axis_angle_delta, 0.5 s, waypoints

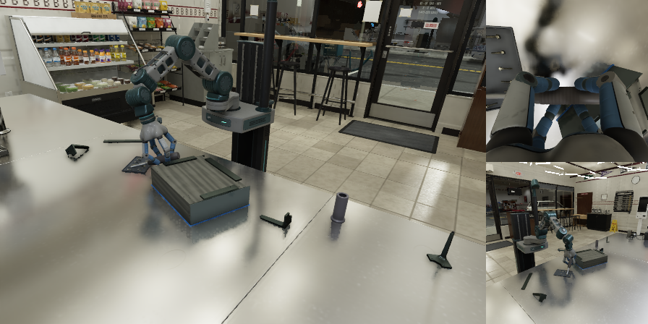R 595 160 821, -19 27 -94, 19 95 23, 43, tips 0 -31 155, 32 0 155, 0 30 155, -31 0 155. Base. Camera 1299 1162 1358, -70 -58 -41, -65 76 5

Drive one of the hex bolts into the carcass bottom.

position: 0.5 -0.5 0.3; rotation: 0.74 0.67 -0.03 0.9; gripper: 2.8; thumb: 0.0 1.8 -0.7; index: -3.4 0.1 -2.0; middle: 0.0 -3.4 -2.0; ring: 3.1 0.1 -1.7
